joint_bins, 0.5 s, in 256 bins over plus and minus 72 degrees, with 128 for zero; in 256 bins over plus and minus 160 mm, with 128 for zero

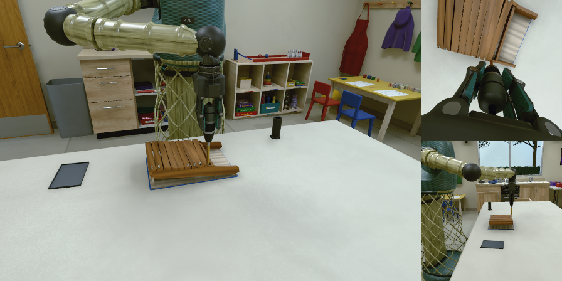R joints 75 22 93 94 76 88 60, 728 61 214, 0 1 -100, -21 98 1, 35. Torso joints 814. Base. Camera 1463 4 517, -89 8 -45, 8 100 2

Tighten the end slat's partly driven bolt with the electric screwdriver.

128 128 128 128 128 128 128 57 128 128 128 128
